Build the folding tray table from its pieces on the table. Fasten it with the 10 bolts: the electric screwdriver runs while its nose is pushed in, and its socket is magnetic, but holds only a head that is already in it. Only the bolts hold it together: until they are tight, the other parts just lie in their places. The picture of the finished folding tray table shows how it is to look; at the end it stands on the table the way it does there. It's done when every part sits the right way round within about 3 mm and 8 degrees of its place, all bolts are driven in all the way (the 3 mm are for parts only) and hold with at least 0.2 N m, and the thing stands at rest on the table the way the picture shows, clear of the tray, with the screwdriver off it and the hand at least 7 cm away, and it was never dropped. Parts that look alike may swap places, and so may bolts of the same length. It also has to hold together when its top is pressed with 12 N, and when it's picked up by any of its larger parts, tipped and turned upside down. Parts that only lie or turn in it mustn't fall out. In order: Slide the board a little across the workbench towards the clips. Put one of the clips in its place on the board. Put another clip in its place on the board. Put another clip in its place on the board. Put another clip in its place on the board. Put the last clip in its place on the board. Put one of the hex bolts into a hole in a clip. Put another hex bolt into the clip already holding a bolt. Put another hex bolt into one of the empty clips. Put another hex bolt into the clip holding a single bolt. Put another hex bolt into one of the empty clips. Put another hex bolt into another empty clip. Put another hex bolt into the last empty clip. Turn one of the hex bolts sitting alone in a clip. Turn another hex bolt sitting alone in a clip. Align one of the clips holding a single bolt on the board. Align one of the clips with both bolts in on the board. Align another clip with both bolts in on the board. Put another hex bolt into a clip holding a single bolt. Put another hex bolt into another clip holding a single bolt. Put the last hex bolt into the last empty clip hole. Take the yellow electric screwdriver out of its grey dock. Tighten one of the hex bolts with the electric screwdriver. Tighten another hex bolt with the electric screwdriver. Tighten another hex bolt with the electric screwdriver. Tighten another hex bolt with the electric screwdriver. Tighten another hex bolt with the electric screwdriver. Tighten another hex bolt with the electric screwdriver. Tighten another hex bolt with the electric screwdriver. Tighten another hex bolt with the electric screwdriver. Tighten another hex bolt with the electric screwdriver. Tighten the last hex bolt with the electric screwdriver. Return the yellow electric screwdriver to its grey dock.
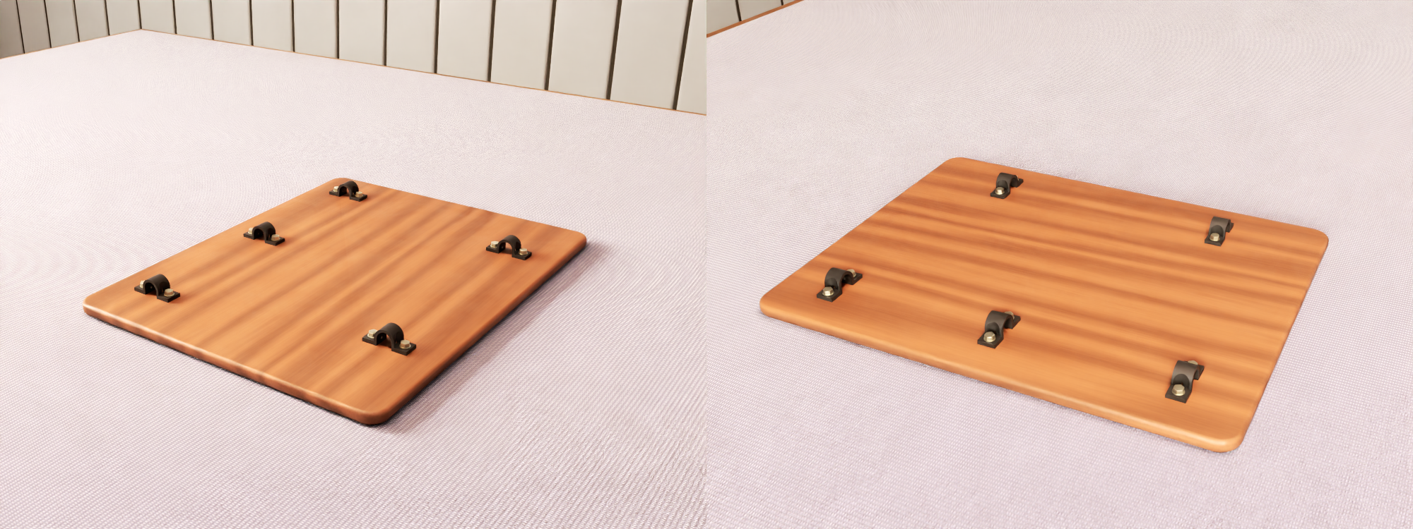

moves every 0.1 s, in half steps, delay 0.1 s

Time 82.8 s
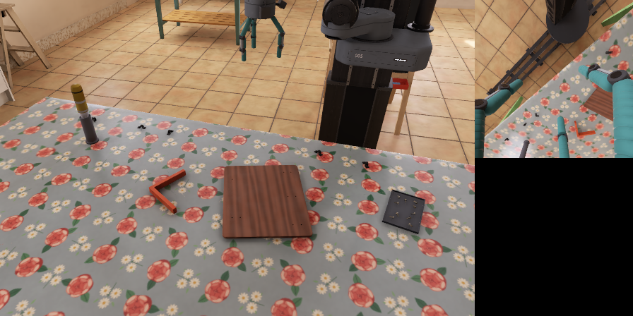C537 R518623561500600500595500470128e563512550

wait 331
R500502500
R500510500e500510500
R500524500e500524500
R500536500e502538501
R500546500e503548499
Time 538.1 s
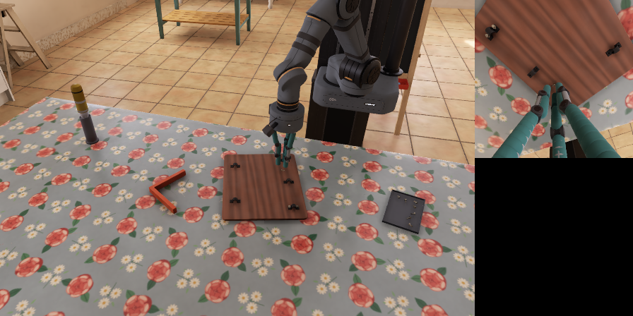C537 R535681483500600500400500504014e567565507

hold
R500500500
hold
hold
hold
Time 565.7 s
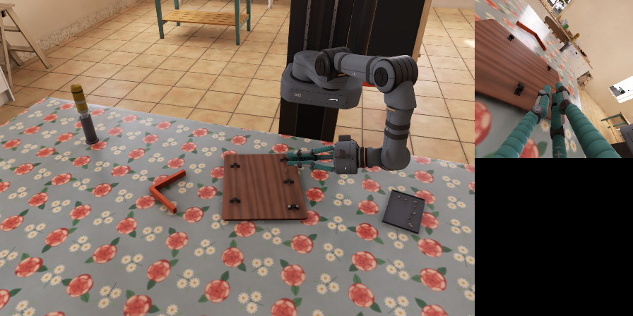C537 R542678482407523529478403507015e604605478

B500498500
hold
hold
hold
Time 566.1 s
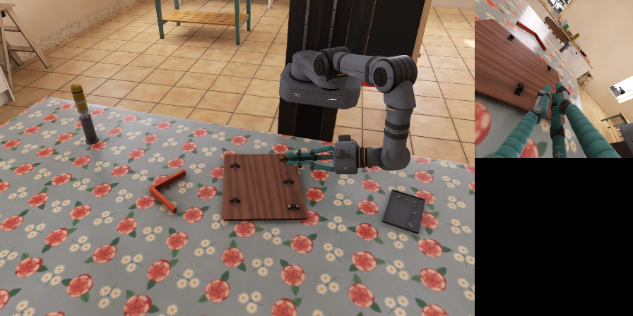C537 R542678482407523529478403507015e604605478

hold
hold
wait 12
R500500500498500499503
R500500500494502494500
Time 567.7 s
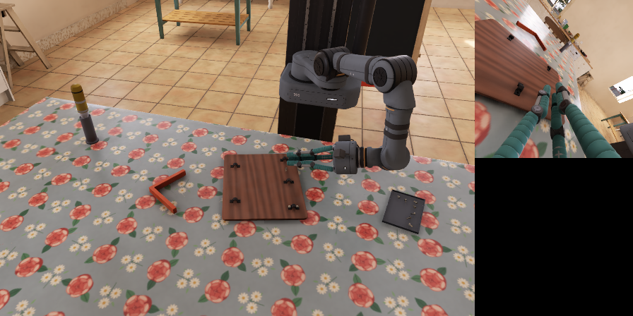C537 R542678482407523529478403507015e604605478

R500500500487502488500
R499500502478506478500
R499502502468508469500
R499504502460514462500
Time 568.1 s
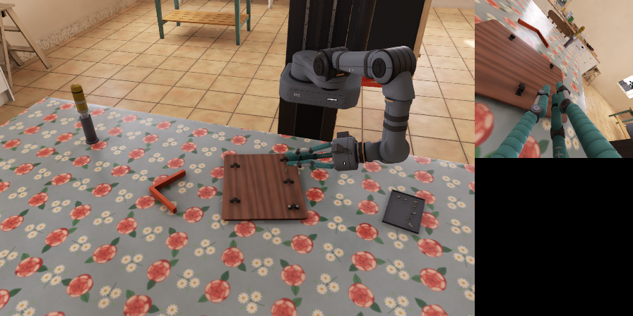C537 R542678482413542526464410523018e600592482

R499504504456518455500
R499504504456522453500
R497504503459524451500
R497506501461526450500
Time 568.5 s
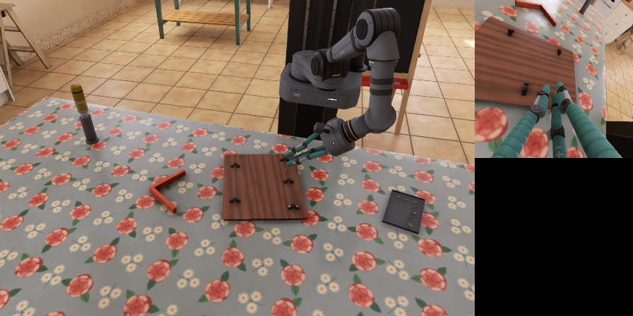C537 R542679483437575518443439555018e584571495

R497508501464528449500
R497510501468530450500
R497510501471530451500
R496508501478524457500
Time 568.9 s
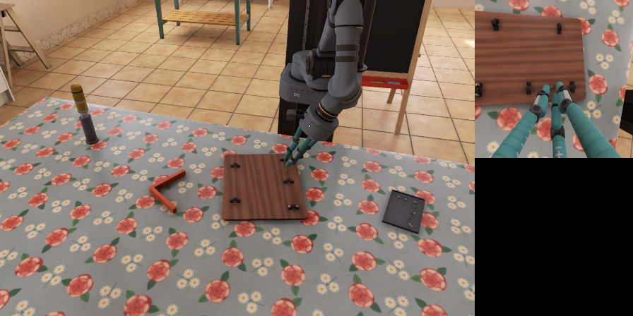C537 R541681484471596507442477578018e566560509

R496506499484520464500
R498504499489514474500
R498502499495508484500
R500502500499504491500
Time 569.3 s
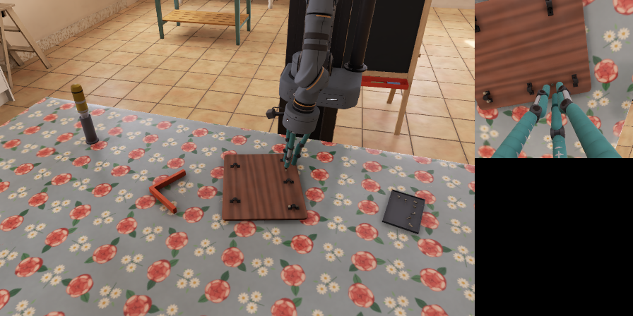C537 R541682484490600501449494586018e556558514

hold
hold
hold
hold
hold
